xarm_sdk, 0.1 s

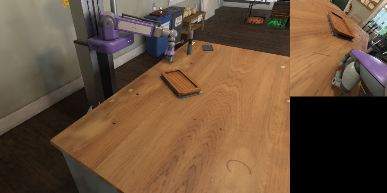R 492 236 0, 6 5 -100, 26 -96 -4, 0, tips 17 33 103, 18 63 104, 7 33 74, -8 29 67, -17 31 60. Base. Camera 1160 -1100 698, -47 67 -58, 82 57 -2
arm.set_servo_cartesian([491.7, 236.3, -0.2, -177.9, -4.0, 15.1])
arm.set_gripper_position(0)
arm.move_thumb(17.4, 33.2, 103.0)
arm.move_index(18.2, 63.4, 103.7)
arm.move_middle(7.0, 33.0, 74.4)
arm.move_ring(-7.9, 29.2, 67.5)
arm.move_little(-16.7, 30.9, 59.6)
base.move(0.0, 0.0, 0.0)

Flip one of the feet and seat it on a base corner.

arm.set_servo_cartesian([498.7, 226.2, 22.0, -178.3, -1.5, 16.6])
arm.move_thumb(18.3, 36.7, 102.2)
arm.move_index(19.2, 59.4, 102.7)
arm.move_middle(6.9, 33.1, 74.7)
arm.move_ring(-8.3, 29.3, 65.8)
arm.move_little(-16.1, 31.0, 60.8)
base.move(0.0, -0.1, 0.0)
